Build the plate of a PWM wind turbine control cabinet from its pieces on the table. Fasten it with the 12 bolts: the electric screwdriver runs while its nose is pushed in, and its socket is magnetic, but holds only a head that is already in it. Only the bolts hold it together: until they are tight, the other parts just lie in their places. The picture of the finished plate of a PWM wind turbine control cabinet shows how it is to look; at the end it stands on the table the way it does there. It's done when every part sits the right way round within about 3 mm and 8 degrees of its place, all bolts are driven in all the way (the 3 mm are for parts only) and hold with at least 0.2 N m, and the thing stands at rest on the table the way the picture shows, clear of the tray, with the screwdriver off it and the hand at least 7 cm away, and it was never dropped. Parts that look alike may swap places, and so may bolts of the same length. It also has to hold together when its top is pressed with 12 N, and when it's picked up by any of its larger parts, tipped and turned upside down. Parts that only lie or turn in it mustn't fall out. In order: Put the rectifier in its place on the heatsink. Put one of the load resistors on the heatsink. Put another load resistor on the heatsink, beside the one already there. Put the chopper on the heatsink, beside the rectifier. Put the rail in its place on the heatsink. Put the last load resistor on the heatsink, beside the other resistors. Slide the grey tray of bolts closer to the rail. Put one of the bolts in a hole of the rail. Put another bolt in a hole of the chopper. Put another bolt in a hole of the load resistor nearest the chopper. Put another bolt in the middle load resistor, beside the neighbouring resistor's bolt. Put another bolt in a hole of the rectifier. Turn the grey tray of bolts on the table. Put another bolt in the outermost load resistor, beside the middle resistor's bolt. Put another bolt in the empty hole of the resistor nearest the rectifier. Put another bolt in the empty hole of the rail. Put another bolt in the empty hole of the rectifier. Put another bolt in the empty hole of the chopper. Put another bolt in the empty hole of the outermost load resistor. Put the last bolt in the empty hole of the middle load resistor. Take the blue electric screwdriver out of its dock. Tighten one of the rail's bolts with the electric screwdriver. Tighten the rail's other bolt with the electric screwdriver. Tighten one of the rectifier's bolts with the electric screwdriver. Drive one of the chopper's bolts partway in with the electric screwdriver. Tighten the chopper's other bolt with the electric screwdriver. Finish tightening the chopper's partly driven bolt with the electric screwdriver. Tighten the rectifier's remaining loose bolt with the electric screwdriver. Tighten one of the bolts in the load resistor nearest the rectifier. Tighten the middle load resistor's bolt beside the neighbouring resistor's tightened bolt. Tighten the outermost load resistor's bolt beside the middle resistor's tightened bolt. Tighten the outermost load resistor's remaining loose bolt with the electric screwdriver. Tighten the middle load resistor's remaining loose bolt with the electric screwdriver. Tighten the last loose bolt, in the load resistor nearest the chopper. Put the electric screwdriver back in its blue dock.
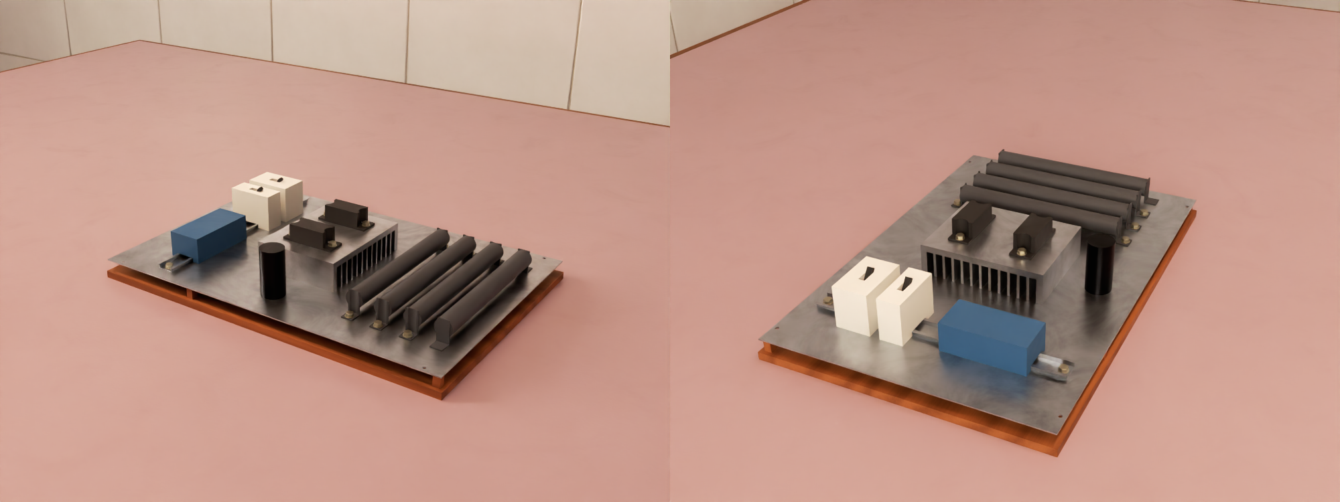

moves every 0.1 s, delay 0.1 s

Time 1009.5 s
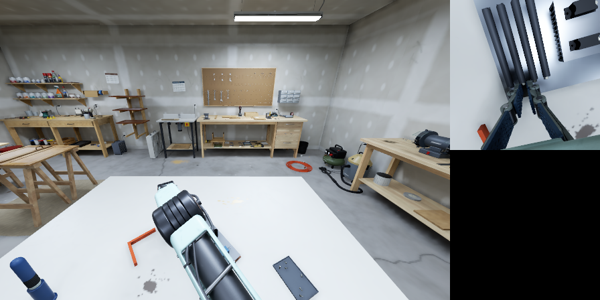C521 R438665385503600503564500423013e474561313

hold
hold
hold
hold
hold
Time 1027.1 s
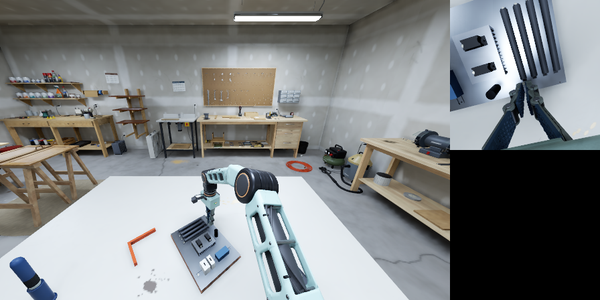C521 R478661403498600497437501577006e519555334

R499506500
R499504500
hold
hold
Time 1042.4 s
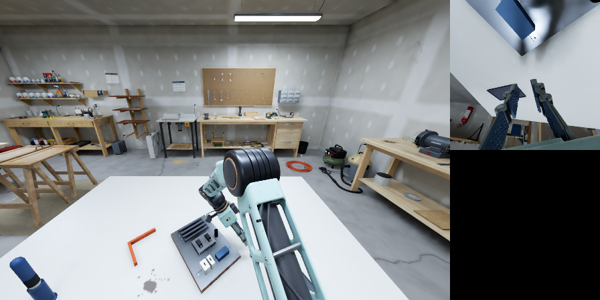C521 R522648368557581487483526595028e512533317

R533501470503507484500
R533501470504507484500
R533501471504507484500
R534502471504507484500
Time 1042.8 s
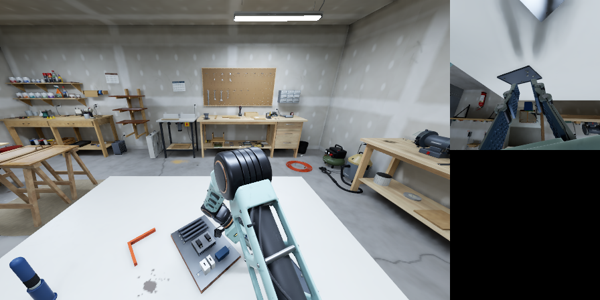C521 R537648355573567485500522598028e507532314

R534503472505506484500
R533505471506505484500
R531508472505505484500
R530513473505504485500
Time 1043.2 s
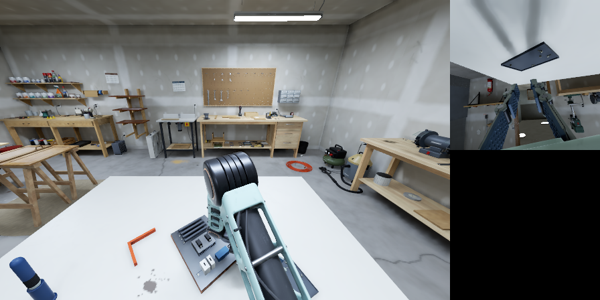C521 R552650342586549483512512599028e501536315

R528519476505503487500
R522521480504503489500
R516521486503502492500
R510517491502501495500
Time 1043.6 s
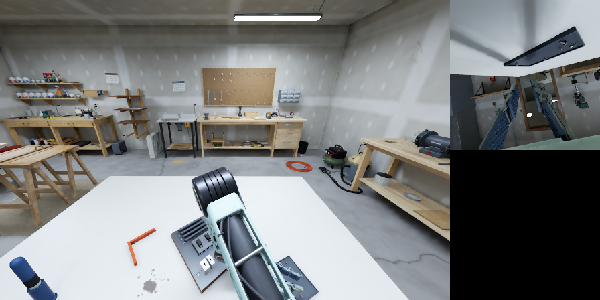C521 R563658333593533482519502598028e493549321

R505512495
R501506499
R500502500
hold
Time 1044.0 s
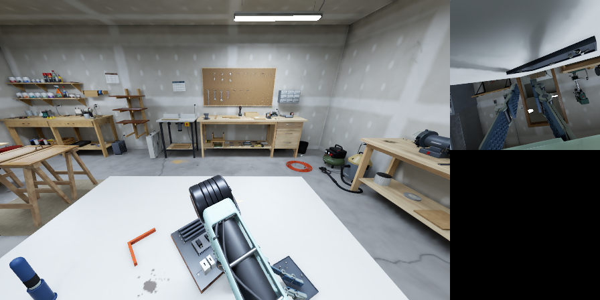C521 R565663331593531482519500598028e491557324

hold
R500500500
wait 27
R500500500500500500491
R500502500
R501504500500500500486
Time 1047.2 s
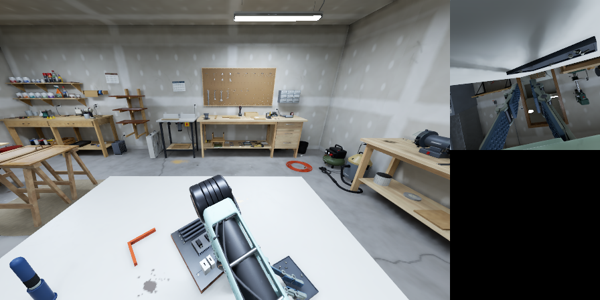C521 R565663331593531482519500598019e491556324

R501506500
R501507499500501500500
R500508499
R500508500
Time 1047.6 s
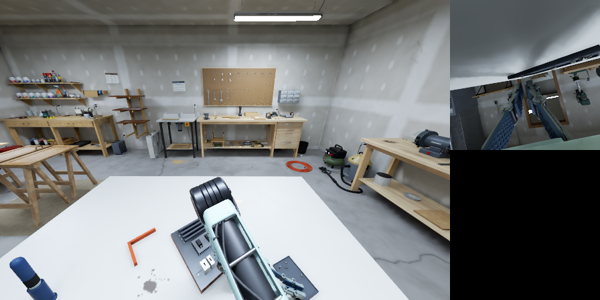C521 R565666331593531481520500598011e491559325

R500508500
R500507500
R500505500
R500503500
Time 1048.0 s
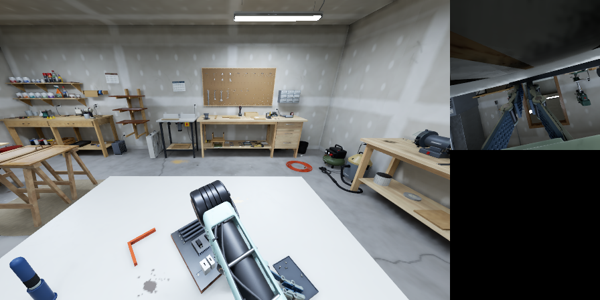C521 R565669331593530481520500598011e490562326

hold
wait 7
R500501500500500500494
R500501500500500500494
R500501500500500501495
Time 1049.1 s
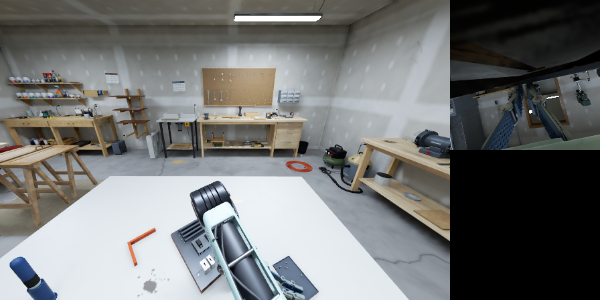C521 R565669331593530481520500598007e490563327

hold
hold
hold
hold
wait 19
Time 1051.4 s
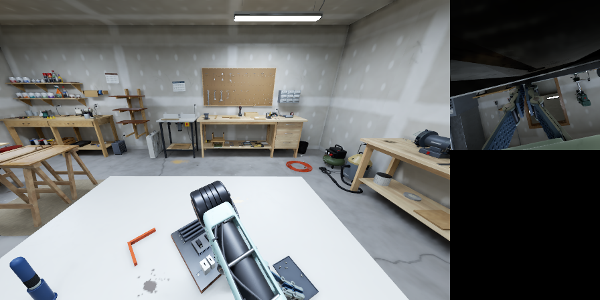C521 R565669331593531481520500598006e490562327

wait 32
R500500500
R500498500
R500496500
R500494500
R498491501500499501500
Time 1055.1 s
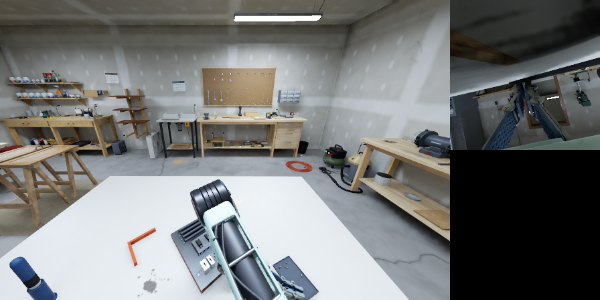C521 R565668331593531481520500598006e490561326

R496486503499499503500
R492480506498499506500
R488476510497498509500
R483474513495497511500
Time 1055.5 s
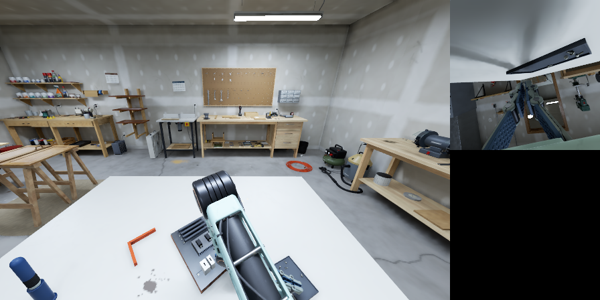C521 R563661333591537482518504598006e493553323

R479475516494496514500
R478481517494496516500
R478487518494496516500
R477493519494495516500
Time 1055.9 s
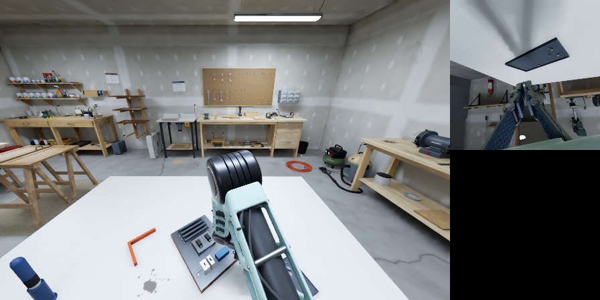C521 R553651340582555483510516598006e503535315

R477497518495494516500
R476498518496493516500
R476499517496493516500
R477500518496492516500
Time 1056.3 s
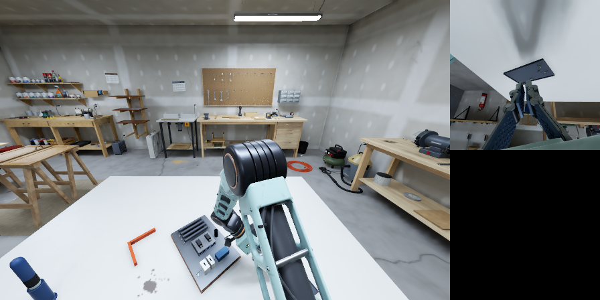C521 R543649348568572486495524597006e512527310

R477500518497492516500
R476500518497492516500
R476500518497492516500
R477501518498491517500
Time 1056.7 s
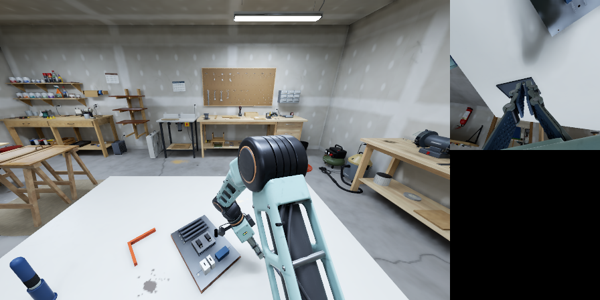C521 R531649356548587488475526593006e520524308

R477501518499491517500
R476501519500491516500
R476501519500490516500
R476502518500490516500
